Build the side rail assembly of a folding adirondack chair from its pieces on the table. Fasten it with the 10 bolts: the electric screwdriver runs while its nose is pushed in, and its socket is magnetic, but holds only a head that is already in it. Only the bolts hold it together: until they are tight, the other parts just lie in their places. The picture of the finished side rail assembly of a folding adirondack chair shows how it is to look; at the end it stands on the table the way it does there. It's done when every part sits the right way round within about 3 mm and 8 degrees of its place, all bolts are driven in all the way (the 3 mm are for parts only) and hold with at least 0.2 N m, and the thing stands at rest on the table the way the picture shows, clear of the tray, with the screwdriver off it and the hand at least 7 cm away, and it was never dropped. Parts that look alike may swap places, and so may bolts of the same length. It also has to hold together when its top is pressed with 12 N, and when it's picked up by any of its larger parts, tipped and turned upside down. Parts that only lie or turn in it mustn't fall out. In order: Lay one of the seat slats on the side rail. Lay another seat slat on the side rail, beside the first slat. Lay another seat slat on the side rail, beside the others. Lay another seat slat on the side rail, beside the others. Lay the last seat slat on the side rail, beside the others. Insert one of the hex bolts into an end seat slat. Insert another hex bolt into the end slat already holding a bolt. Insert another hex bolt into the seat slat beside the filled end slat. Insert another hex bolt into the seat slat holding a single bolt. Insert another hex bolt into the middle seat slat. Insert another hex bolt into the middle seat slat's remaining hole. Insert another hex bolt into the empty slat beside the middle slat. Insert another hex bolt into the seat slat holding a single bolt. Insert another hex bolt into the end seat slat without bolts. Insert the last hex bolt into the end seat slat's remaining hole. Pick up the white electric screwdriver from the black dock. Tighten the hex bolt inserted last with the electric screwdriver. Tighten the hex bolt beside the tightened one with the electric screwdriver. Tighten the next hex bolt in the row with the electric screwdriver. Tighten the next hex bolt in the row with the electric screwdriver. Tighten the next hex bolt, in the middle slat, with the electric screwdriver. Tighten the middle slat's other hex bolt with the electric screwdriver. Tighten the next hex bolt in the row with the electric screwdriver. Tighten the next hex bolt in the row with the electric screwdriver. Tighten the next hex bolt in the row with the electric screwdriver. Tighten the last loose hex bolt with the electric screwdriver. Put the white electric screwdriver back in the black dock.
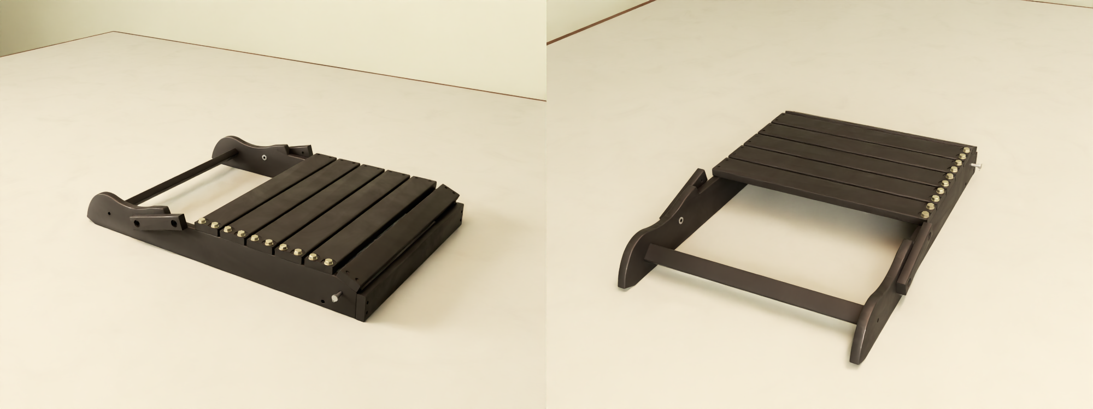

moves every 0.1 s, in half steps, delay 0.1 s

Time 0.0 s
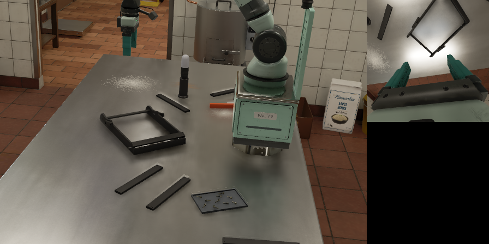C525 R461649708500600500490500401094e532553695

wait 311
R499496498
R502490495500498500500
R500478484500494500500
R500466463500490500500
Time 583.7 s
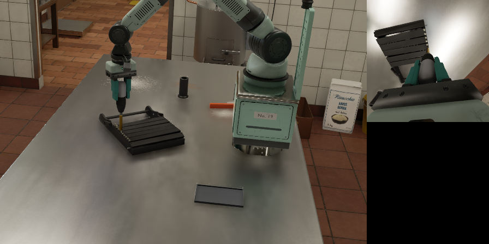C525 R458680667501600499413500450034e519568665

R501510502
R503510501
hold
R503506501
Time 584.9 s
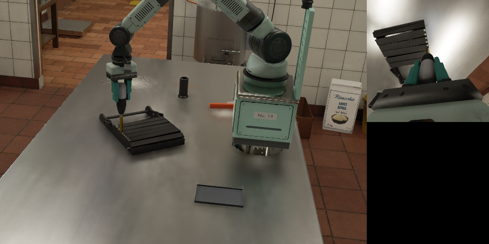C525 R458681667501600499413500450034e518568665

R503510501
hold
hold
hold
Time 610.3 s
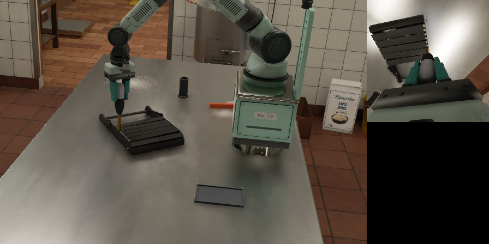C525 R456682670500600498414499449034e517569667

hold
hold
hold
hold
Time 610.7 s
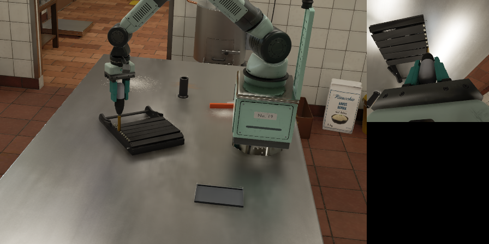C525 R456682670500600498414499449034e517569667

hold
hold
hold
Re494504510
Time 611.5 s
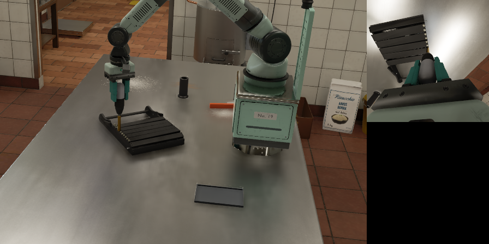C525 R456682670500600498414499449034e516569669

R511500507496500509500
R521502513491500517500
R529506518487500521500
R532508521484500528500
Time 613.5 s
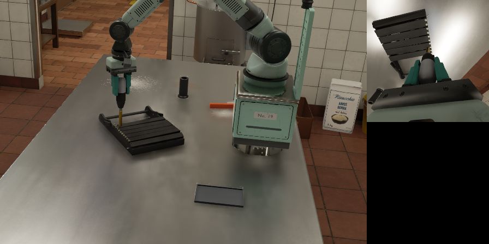C525 R457679675500600499413500450034e518567670

hold
hold
hold
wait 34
R495498496
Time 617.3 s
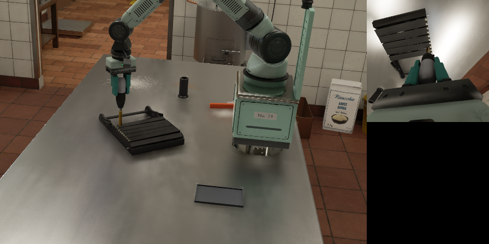C525 R457679675500600500413500450034e518567669

R491498492
R490500490
R491502492
R494502494
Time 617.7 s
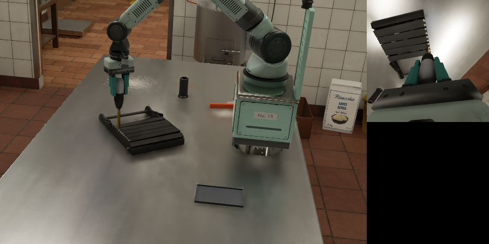C525 R455679674500600500413500450034e518568668

R496504498
hold
R500502500
hold
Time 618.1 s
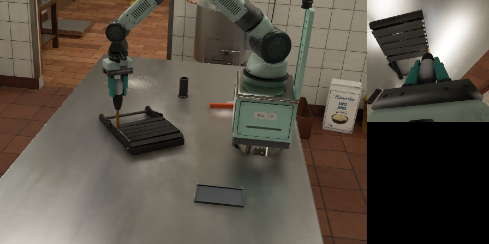C525 R454680673500600500413500450034e517569668

hold
hold
hold
hold
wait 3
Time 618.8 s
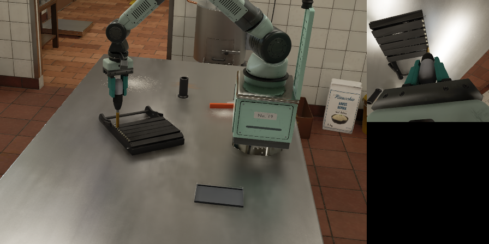C525 R455680673500600500413500450034e517569668

hold
hold
hold
R500504500
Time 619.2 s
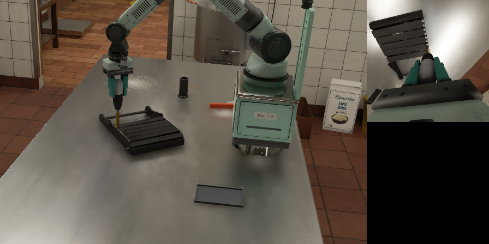C525 R455680673500600500413500450034e517569668

hold
R502506499
hold
R502506499
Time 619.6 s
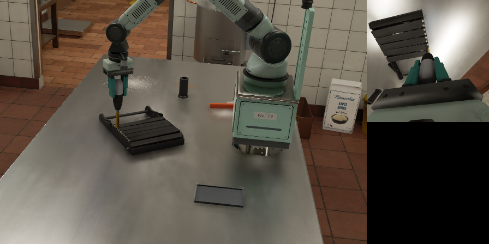C525 R455680673500600500413500450034e517569668

R502506499
hold
R502506499
hold
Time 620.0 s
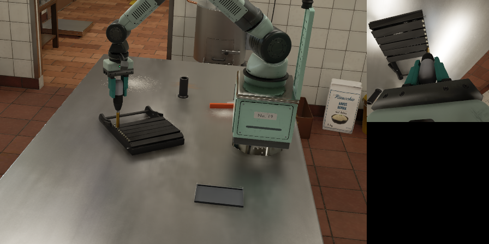C525 R455680673500600500413500450034e517569668

R503508501
R503508501
hold
hold
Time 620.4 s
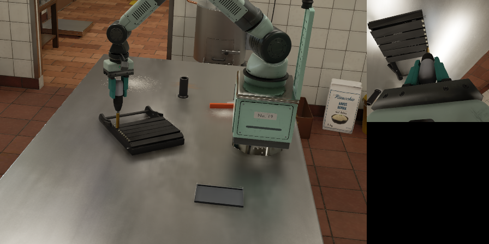C525 R455681673499600500413499450034e517569668

hold
R502506499
R502508499
hold
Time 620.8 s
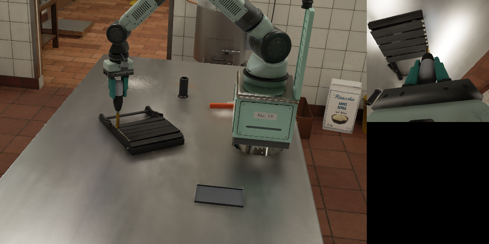C525 R455681673499600500413499450034e517569668

hold
hold
R503506501
hold
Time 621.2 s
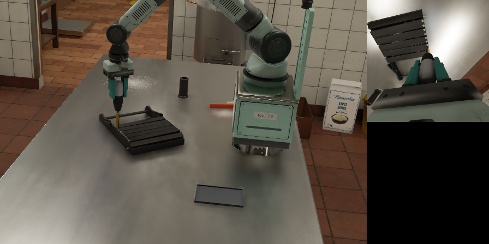C525 R455681673499600500413499450034e517569668

hold
R502508499
hold
hold
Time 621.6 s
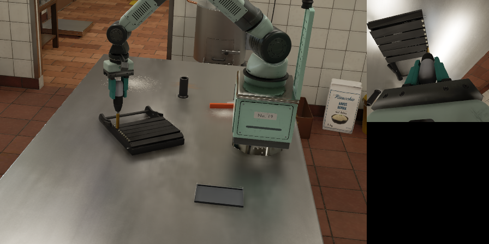C525 R455681673499600500413499450034e517569668

hold
hold
hold
hold
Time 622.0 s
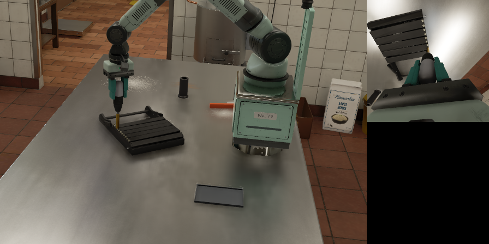C525 R455681673499600500413499450034e516569668

R502508499
hold
hold
hold
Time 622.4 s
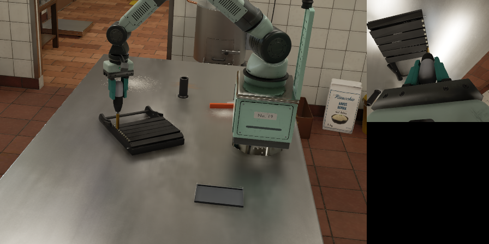C525 R455682673499600500413499450034e516569668

R503508501
hold
hold
hold
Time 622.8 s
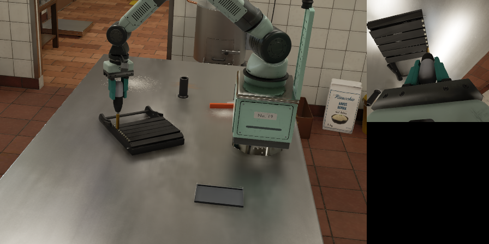C525 R455682673499600500413499450034e516569668

hold
hold
hold
hold
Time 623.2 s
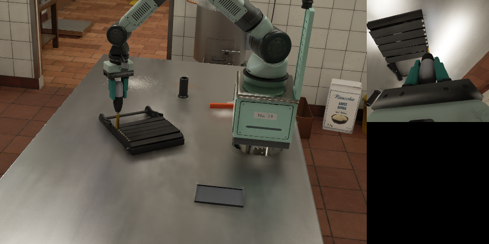C525 R455682673499600500413499450034e516569668

R502508499
hold
hold
hold
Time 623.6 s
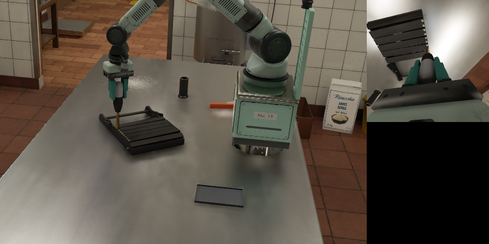C525 R455682673499600500413499450034e516570668

hold
hold
hold
hold
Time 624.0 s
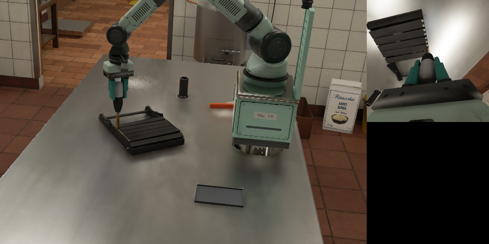C525 R455682673499600500413499450034e516570668

R503508501
hold
hold
hold
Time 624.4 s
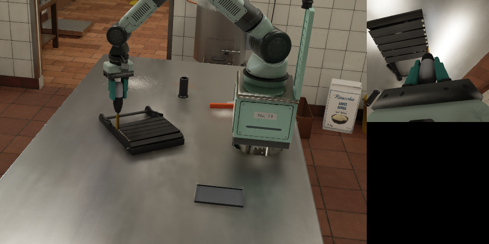C525 R455682673499600500414499449034e516570668

hold
hold
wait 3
Re494504510
hold
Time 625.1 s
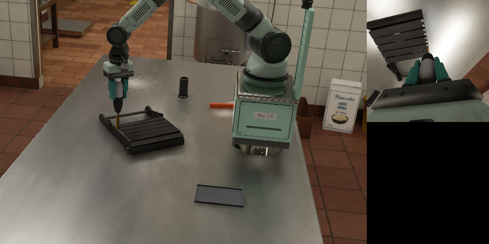C525 R455682673499600500413499450034e516570669

hold
R503504501
R505502502498500501500
R511500507495500507500
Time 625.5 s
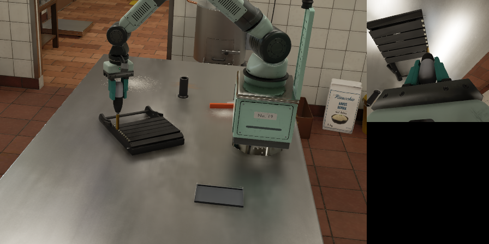C525 R455682673499600499413499450034e516569669

R520500511490500515500
R527502515487500521500
R532506516484500528500
R535508517482500529500
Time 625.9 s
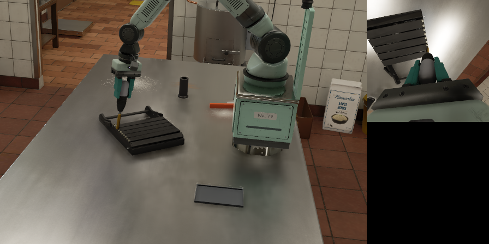C525 R460682676482598490415479451034e522562680

R534510515483500526500
R529510515485500522500
R521504513488500516500
R512496509
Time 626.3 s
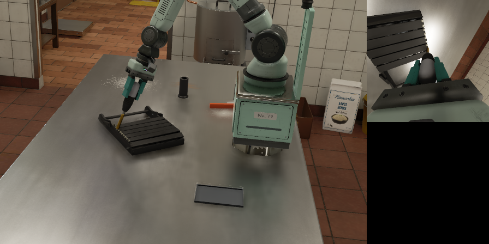C525 R465684679465592481421460454034e525559699

R502490503501500497500
R487484501506500487500
R475480500511500480500
R470478496516500475500
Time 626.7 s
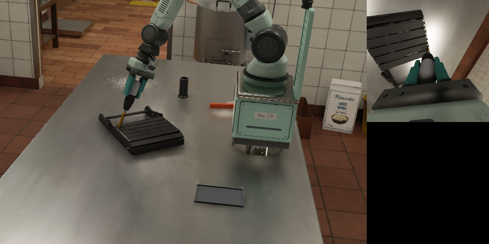C525 R465682680470594482419465453034e526559700

R469482494518500471500
R467488494519502469500
R465492495518502471500
R472494495515500478500
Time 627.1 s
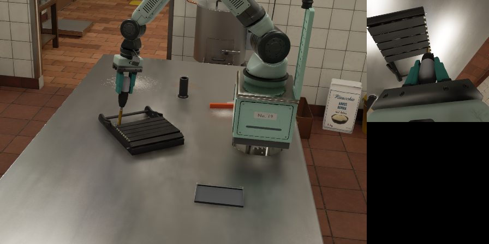C525 R458679679491599494414489451034e522562677

R480494497510500485500
R490496499505500493500
hold
hold
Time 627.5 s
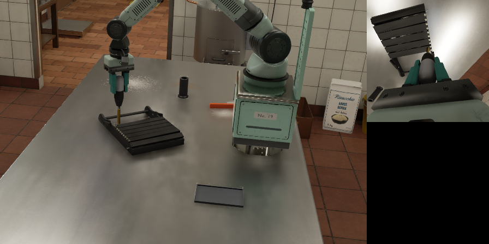C525 R455678678500600500413500451034e517568671

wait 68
R498498497
R496498493
R491500489
R489502488
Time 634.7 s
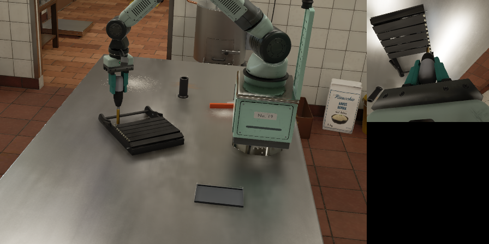C525 R454678677500600500413500450034e517568670

R493504492
R496504498
R499504498
R499504498
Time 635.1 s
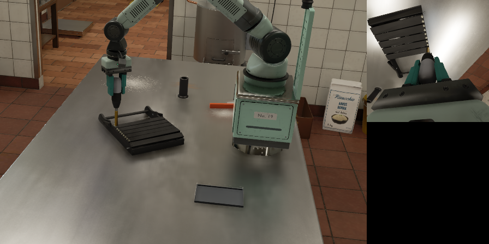C525 R453679676500600500413500450034e516569670

hold
R498500501
hold
R500500500
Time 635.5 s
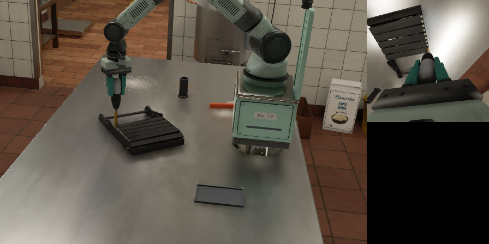C525 R453680676500600500413500450034e516570669

hold
hold
hold
hold
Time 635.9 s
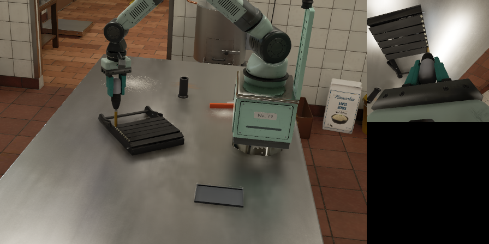C525 R453680676500600500413500450034e516570669

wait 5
R500502500
R502504499
R502506499
R503508501
hold
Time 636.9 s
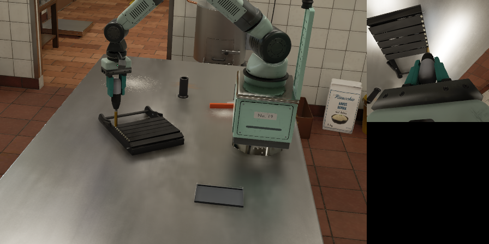C525 R453680676500600500413500450034e516570669

hold
R502506499
R502508499
hold
